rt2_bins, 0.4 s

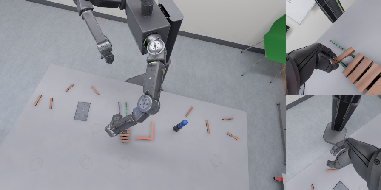R 351 18 290, 52 -43 -74, -77 14 -63, 25, tips 13 21 104, 20 58 105, 6 58 105, -8 34 55, -18 33 50. L 396 402 51, 2 -2 -100, 53 85 -1, 12, tips 13 -29 104, 19 -53 105, 5 -53 105, -8 -36 47, -18 -35 43. Base. Camera 390 686 1137, -19 -35 -92, -92 38 5

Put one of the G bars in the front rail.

0 128 128 128 128 128 128 178 128 128 128 128 128 128 128 128 128 128 128 128 128 128 128 132 128 122 126 132 122 255 128 128 128 128 128 128 128 128 128 128 128 128 128 128 128 128 128 128
